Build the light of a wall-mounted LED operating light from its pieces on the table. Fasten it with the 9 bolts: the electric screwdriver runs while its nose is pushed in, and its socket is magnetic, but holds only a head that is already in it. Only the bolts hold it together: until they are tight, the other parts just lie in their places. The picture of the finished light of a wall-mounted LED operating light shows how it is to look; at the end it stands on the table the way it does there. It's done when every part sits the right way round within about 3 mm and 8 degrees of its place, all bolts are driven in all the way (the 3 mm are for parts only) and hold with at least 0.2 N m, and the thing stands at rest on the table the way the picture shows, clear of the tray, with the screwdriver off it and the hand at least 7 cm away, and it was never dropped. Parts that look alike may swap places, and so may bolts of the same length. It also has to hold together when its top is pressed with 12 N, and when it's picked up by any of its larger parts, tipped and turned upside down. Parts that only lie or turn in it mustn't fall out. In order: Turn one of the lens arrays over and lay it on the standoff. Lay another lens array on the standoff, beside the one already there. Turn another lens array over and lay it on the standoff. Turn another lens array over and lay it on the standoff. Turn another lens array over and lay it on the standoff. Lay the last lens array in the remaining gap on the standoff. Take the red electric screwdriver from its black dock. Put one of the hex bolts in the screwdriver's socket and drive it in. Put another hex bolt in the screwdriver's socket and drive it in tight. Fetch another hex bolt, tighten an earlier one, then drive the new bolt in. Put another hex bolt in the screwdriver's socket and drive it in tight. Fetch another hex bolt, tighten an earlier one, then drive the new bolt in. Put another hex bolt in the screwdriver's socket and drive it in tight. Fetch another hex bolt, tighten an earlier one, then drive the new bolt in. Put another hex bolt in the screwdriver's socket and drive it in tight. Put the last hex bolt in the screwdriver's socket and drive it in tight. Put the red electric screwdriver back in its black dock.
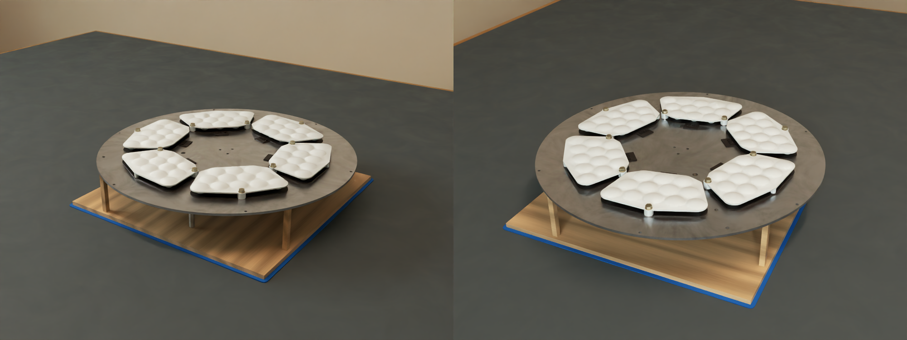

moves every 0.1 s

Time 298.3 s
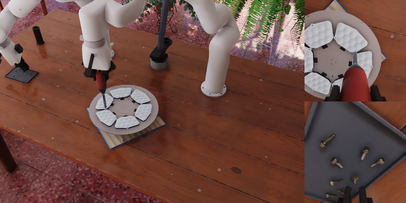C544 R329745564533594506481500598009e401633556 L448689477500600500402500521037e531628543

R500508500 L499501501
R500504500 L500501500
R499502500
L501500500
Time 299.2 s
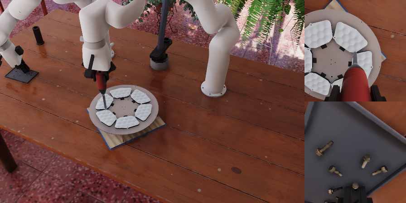C544 R329748564534594506481500598009e400635556 L447691478500600500402500521037e531628544

L500500500
R501502499500500500495
R500499499 L500500500
hold
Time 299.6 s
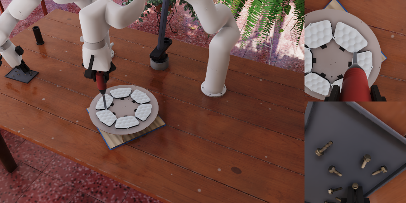C544 R329748564533594507481500598002e400634556 L447691478500600500402500521037e531628544

R500502500
L500500500
hold
L500500500
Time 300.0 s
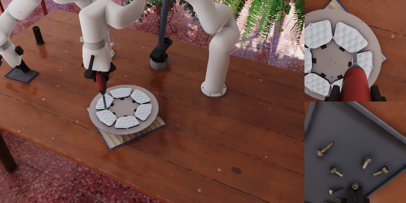C544 R329748564533594506481500598002e400635556 L447691478500600500402500521037e531628544

L500500500
hold
hold
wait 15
L501500500
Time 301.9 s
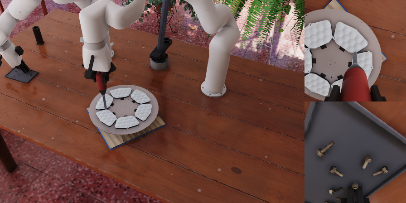C544 R329748564533594506481500598002e400635556 L447692478500600500402500521037e531628544

L501501500
L500501500
L500500500
L500501500
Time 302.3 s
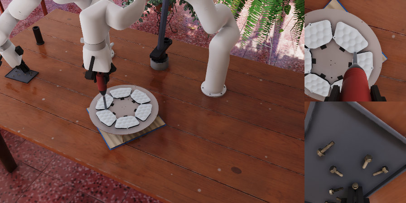C544 R329748564533594506481500598002e400635556 L448692478500600500402500521037e531628544

hold
hold
L500501500
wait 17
L500500500
L500498500
hold
hold
hold
L499498500
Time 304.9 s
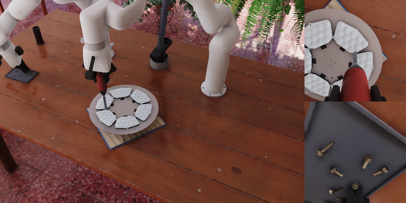C544 R329748564533594506481500598002e400635556 L448692478500600501402500521037e531628544

L499499500
hold
L500500499
hold
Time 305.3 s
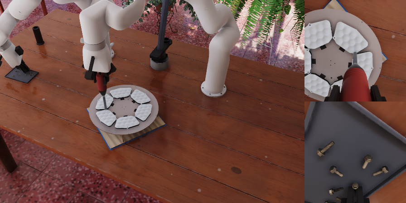C544 R329748564533594506481500598002e400635556 L447692478500600500402500521037e531628544

L500500500
L500501500
hold
Le498502503
hold
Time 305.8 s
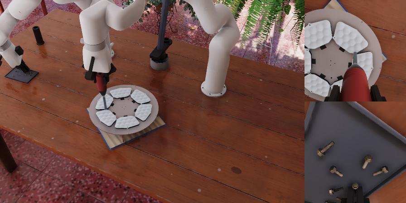C544 R329748564533594506481500598002e400635556 L448692477500600501402500521037e530629544

hold
hold
hold
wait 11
R501499501
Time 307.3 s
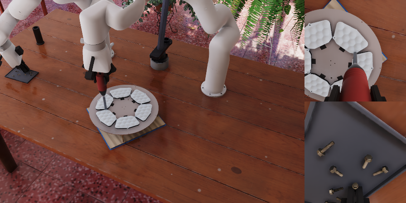C544 R329748564533594506481500598002e400635556 L447692478500600501402500521037e530629544

R502493500500499500500 L500503500
R505484497498496499500 L500505500
R515475489494487496500 L500506500
R528473482489479492500 L500506501
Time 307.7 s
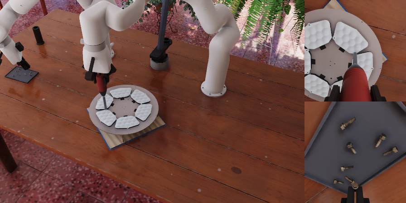C544 R332742562535594505472505596002e403630559 L447693477500600501402500521037e530629544

R536478476486473491500
R540484475484471490500
R541489472482470490500
R540491473481471491500
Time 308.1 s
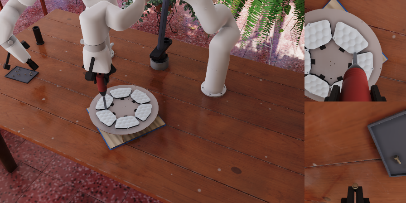C544 R351734550547588500435535568002e409622568 L447693478500600501402500521037e530629544

R541493473480471491500
R541494473479472491500
R542494473478473492500
R541494472477474493500
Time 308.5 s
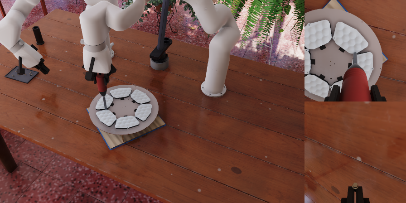C544 R366731540557582497422555528002e412618575 L447694478500600501402500521037e530629544

R540495472476475493500
R541495473476474493500
R540494474475475494500
R541493473474476494500
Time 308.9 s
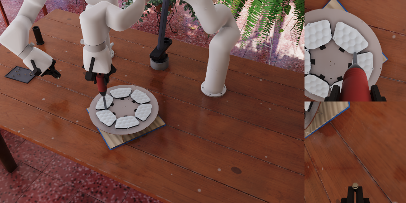C544 R384729528567574493427564476002e414617577 L447694478500600501402500521037e530629544

R540494474473478494500 L500504500
R542495473472478494500
R541496474472479495500
R539495473471480496500
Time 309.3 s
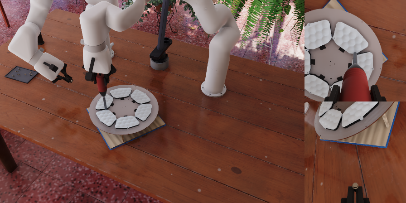C544 R402727517576564488448550431002e415617577 L447694478500600501402500521037e530629544

R539496473470481496500
R539497475471483496500
R536497478473485496500 L500501500
R530496481476487497500 L500499500
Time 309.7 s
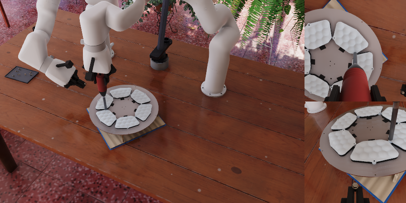C544 R420725505584552485475513404002e417618574 L447693478500600501402500521037e530629544

R519498487483492498500 L500498500
R511499492490496499500 L500497500
R505500497496499500500 L500495500
L500492500
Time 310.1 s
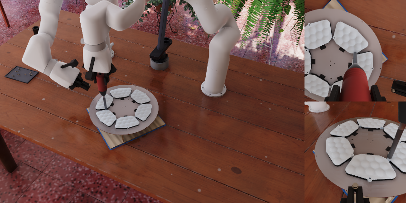C544 R424724502585549483481500402002e417618573 L448693478500600500402500521037e530629545

L499487500
L500485500
L500488501
L500492500
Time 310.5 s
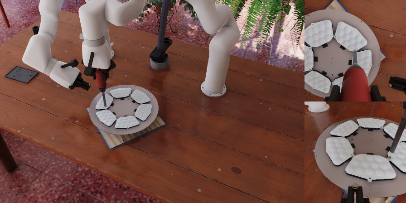C544 R424724502585549483480500402002e417618573 L447688478500600500402500521037e531628543

hold
hold
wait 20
L500498500
L500493501
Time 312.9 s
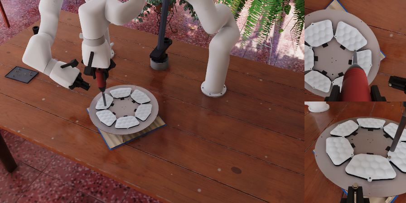C544 R424724502585549483480500402002e417618573 L447688478500600500402500521037e531628543

L500486501
L497475503500497500500
L494466508500492500500
L486465519500485500500e492506499
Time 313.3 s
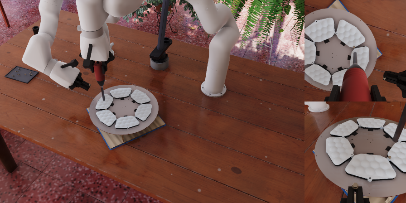C544 R424724502585549483480500402002e417618573 L446678480500600500401500515037e532627542

L479473527500478500500
L473485534500473500500
L472492535500470500500
L474500533501473500500
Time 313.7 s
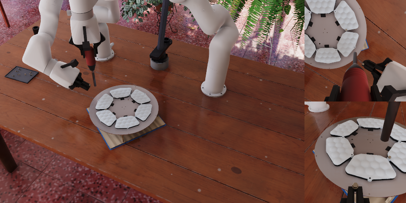C544 R424724502585549483480500402002e417618573 L437670491499600500402499483037e526632542

L476502529501476500500
L483504520500483500500
L491505509500491500500
L497502503500496501500
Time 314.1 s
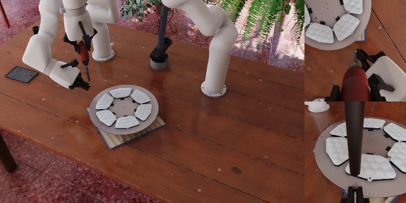C544 R424724502585549483480500402002e417618573 L428672502500600500412500453037e522637543

hold
hold
L500499499
hold
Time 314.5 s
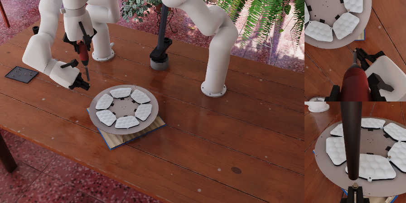C544 R424724502585549483480500402002e417618573 L428672502499600500412499452037e522636543

hold
hold
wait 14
L500501500
L500505500500499500500
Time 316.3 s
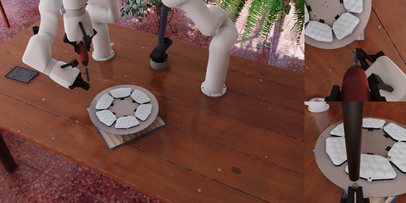C544 R424724502585549483480500402002e417618573 L428673502499600500412499452037e522636543

L500507499500498500500
L500507499
L501505499
L501504500
